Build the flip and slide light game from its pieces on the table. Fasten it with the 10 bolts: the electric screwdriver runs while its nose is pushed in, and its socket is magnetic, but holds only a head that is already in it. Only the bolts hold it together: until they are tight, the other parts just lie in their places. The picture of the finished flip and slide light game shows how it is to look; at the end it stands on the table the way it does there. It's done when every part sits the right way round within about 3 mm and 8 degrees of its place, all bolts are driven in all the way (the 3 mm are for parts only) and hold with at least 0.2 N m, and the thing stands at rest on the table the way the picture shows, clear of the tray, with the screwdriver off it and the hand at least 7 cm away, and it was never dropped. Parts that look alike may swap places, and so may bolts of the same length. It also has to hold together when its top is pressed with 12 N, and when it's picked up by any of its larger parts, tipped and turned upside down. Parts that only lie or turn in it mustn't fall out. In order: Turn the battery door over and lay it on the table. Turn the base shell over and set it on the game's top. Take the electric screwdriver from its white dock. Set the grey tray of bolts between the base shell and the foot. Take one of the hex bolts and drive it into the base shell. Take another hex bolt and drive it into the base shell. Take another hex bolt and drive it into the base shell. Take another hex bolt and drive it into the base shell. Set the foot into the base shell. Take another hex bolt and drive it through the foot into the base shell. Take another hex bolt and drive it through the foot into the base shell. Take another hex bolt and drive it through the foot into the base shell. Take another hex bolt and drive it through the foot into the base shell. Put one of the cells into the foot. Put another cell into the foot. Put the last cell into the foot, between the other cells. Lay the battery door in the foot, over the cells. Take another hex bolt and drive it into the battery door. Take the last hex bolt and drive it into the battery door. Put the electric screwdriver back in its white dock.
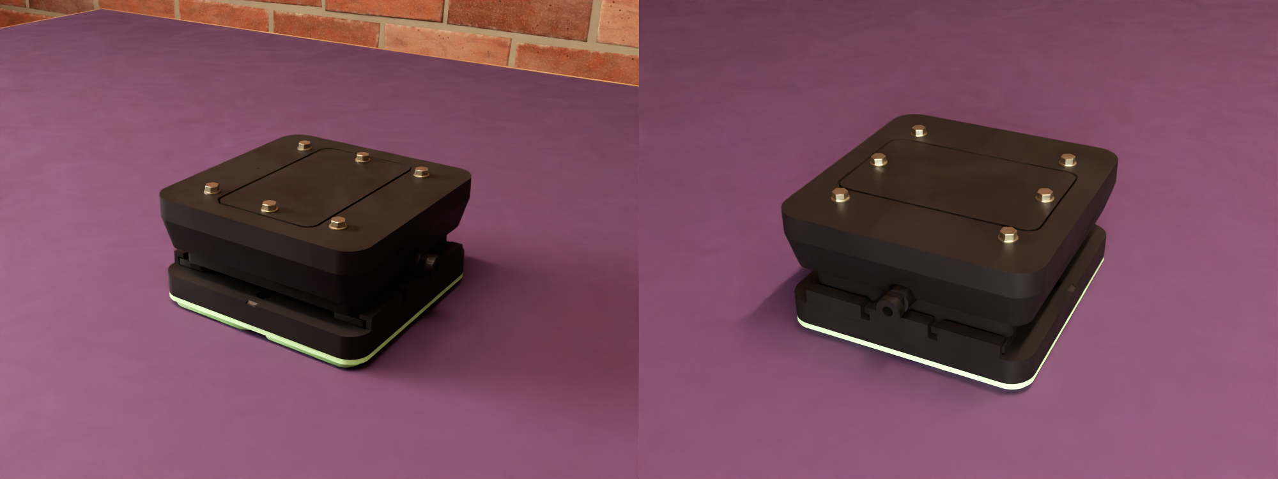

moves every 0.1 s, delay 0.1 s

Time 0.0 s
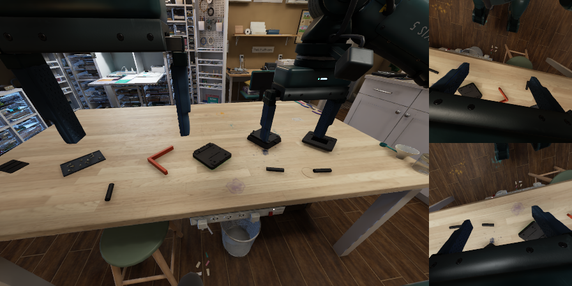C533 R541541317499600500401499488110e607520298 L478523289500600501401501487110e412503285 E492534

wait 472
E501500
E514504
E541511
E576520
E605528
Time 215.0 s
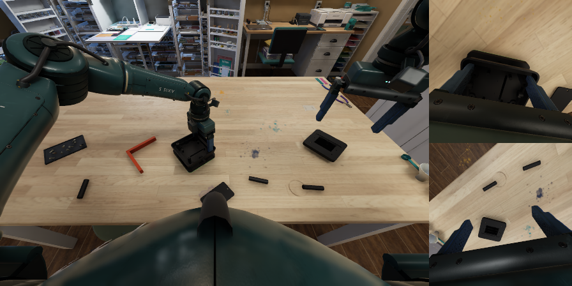C548 R581562321499600500407499536110e630534270 L492615355499600499561500421094e438527314 E500548

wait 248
L499500500
L499499501
L498499501
L499498501
L499499501
L500500501
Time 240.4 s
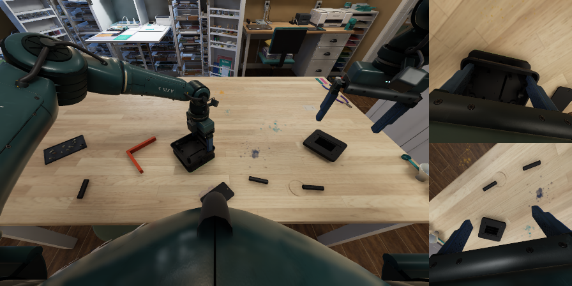C548 R581562321499600500407499536110e630534270 L491615355499600499561500421094e438526314 E500548

L500502500
hold
L500502500
L500504501
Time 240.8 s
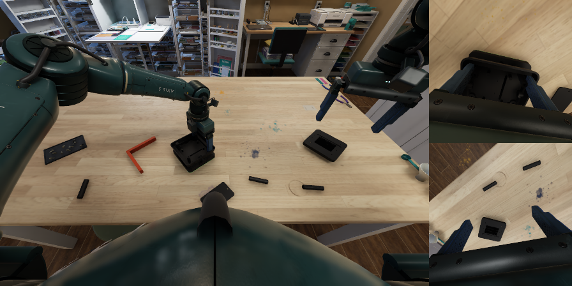C548 R581562321499600500407499536110e630534270 L491615356499600499561500421094e438527314 E500548

L500505501
L499504499
L499503499
L499504499
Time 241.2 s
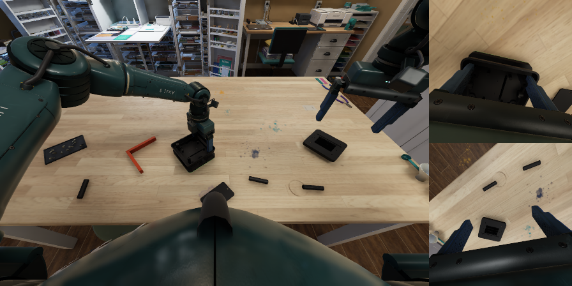C548 R581562321499600500407499536110e630534270 L491617356499600499561500421094e438528314 E500548

L499505499
L500500500500500500500
L499500500
hold
hold
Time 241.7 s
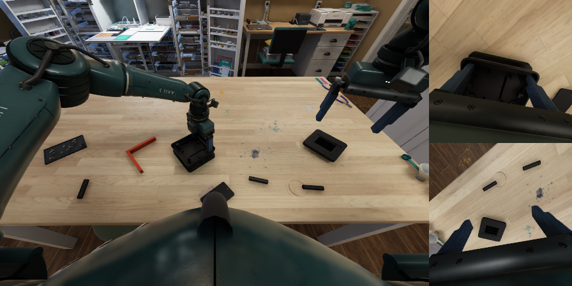C548 R581562321499600500407499536110e630534269 L491617356500600499561500421094e438528314 E500548

hold
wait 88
L499500499500500500514
L499500499500500500509
hold
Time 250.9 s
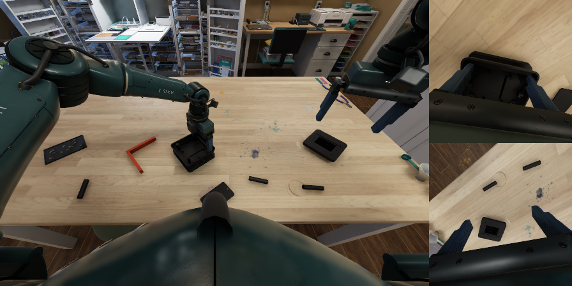C548 R581562321499600500407499536110e630534270 L491617356500600499561500421099e437528314 E500548

hold
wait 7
L501498500
L501494500
L501486500500501500500
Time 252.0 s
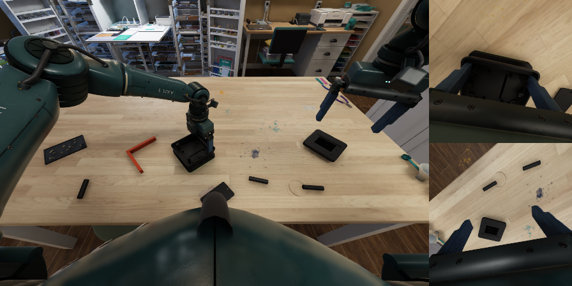C548 R581562321499600500407499536110e630534270 L491616355500600499561500421103e437527314 E500548

L500479499500501500490
L499471497500504500490
L497467495500510500463
L497466491500518500500
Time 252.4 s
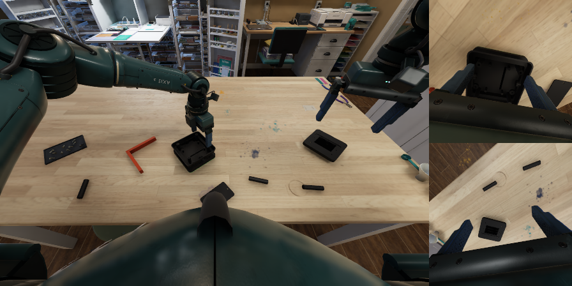C548 R581562321499600500407499536110e630534270 L491607355500600500558500418092e436523313 E500548

L496469487499525500500
L495469481500532500500
L493469477500538500500
L493469475500540500500e480482489
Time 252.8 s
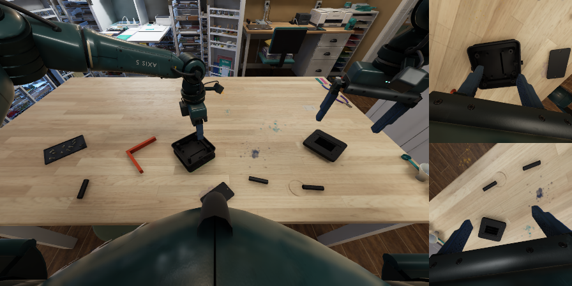C548 R581562321499600500407499536110e630534269 L489593348500600500522500402062e429515310 E500548

L492470476499540501500
L492470476500540501500
L493469475500541500500
L493469475499541500500
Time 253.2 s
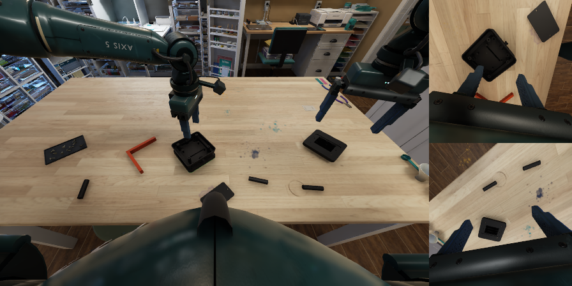C548 R581563321499600500407499536110e630534269 L485581338499600501465501406062e421509305 E500548

L492469476499541500500e484490487
L492472478500539500500
L493476480500536500500
L494484483499529501500
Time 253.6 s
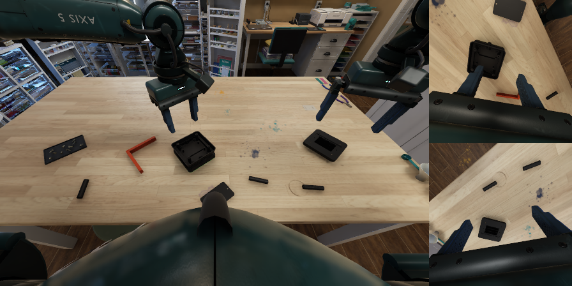C548 R581562321499600500407499536110e630534270 L481568328500600502420501440062e413505300 E500548

L494492487499523501500
L497499492500514500500
L499503497500507500500
L500504500
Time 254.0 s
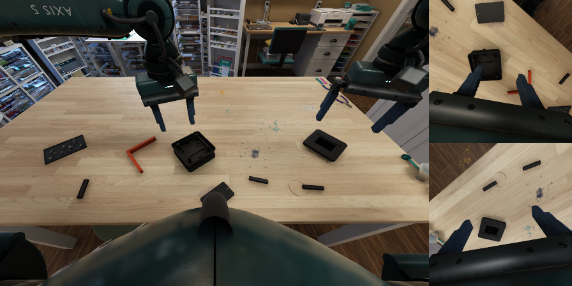C548 R581562321499600500407499536110e630534270 L479565323500600502406501466062e409505298 E500548

L500502500
hold
hold
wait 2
B497502500
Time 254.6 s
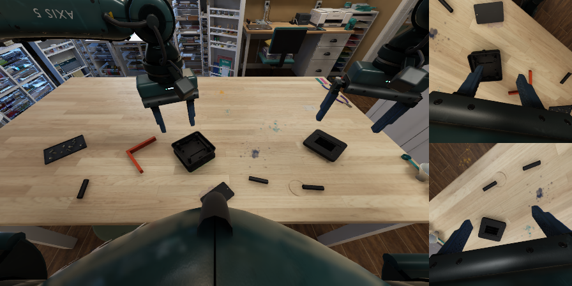C548 R581562321499600500407499536110e630534270 L479566323500600501406500466062e409506298 E500548

B492508500
B484516500
B477524501
B471529501
